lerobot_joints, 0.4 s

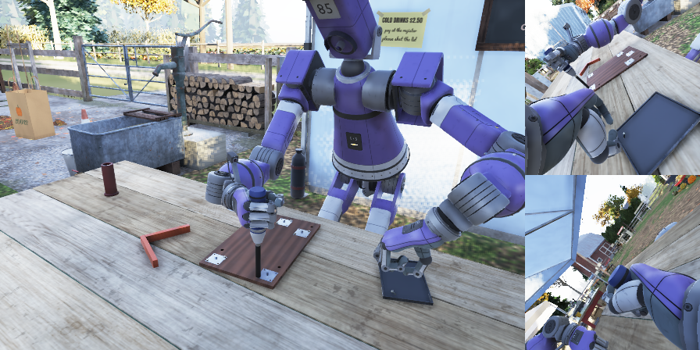R joints 73 -1 -14 61 92 -58 13, 626 99 183, -31 95 1, 95 31 1, 0, tips 34 64 102, 20 38 68, 5 37 68, -9 33 62. L joints 83 57 -50 77 104 -77 -71, 526 300 52, -1 0 -100, -18 98 0, 4, tips 17 -33 107, 18 -61 108, 6 -43 74, -10 -40 66. Torso joints 352. Base. Camera 1186 430 498, -77 -54 -35, -58 82 0
{"right_j1.pos": 72.8, "right_j2.pos": -1.3, "right_j3.pos": -13.8, "right_j4.pos": 60.6, "right_j5.pos": 92.3, "right_j6.pos": -58.4, "right_j7.pos": 12.6, "right_grip.pos": 0, "right_thumb_x.pos": 34.2, "right_thumb_y.pos": 64.4, "right_thumb_z.pos": 102.2, "right_index_x.pos": 19.7, "right_index_y.pos": 37.6, "right_index_z.pos": 68.3, "right_middle_x.pos": 5.4, "right_middle_y.pos": 36.5, "right_middle_z.pos": 68.0, "right_ring_x.pos": -9.4, "right_ring_y.pos": 33.2, "right_ring_z.pos": 62.5, "left_j1.pos": 83.0, "left_j2.pos": 57.2, "left_j3.pos": -50.2, "left_j4.pos": 77.3, "left_j5.pos": 104.0, "left_j6.pos": -77.5, "left_j7.pos": -70.5, "left_grip.pos": 4, "left_thumb_x.pos": 17.4, "left_thumb_y.pos": -33.1, "left_thumb_z.pos": 106.6, "left_index_x.pos": 18.2, "left_index_y.pos": -61.0, "left_index_z.pos": 107.9, "left_middle_x.pos": 6.4, "left_middle_y.pos": -43.4, "left_middle_z.pos": 74.0, "left_ring_x.pos": -10.0, "left_ring_y.pos": -40.1, "left_ring_z.pos": 66.0, "t1.pos": 352.1, "forward.pos": 0.0, "left.pos": 0.0, "turn_left.pos": 0.0}

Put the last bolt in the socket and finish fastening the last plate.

{"right_j1.pos": 73.4, "right_j2.pos": -0.6, "right_j3.pos": -22.5, "right_j4.pos": 65.8, "right_j5.pos": 80.9, "right_j6.pos": -54.6, "right_j7.pos": 18.3, "right_grip.pos": 0, "right_thumb_x.pos": 34.2, "right_thumb_y.pos": 66.0, "right_thumb_z.pos": 101.3, "right_index_x.pos": 20.6, "right_index_y.pos": 44.7, "right_index_z.pos": 56.4, "right_middle_x.pos": 5.2, "right_middle_y.pos": 44.4, "right_middle_z.pos": 57.9, "right_ring_x.pos": -9.9, "right_ring_y.pos": 44.1, "right_ring_z.pos": 53.3, "left_j1.pos": 83.1, "left_j2.pos": 57.1, "left_j3.pos": -50.2, "left_j4.pos": 77.1, "left_j5.pos": 103.9, "left_j6.pos": -77.5, "left_j7.pos": -70.6, "left_grip.pos": 4, "left_thumb_x.pos": 17.4, "left_thumb_y.pos": -32.8, "left_thumb_z.pos": 107.0, "left_index_x.pos": 18.2, "left_index_y.pos": -60.9, "left_index_z.pos": 107.9, "left_middle_x.pos": 6.4, "left_middle_y.pos": -43.3, "left_middle_z.pos": 74.0, "left_ring_x.pos": -10.0, "left_ring_y.pos": -40.3, "left_ring_z.pos": 65.2, "t1.pos": 352.0, "forward.pos": 0.0, "left.pos": 0.0, "turn_left.pos": 0.0}
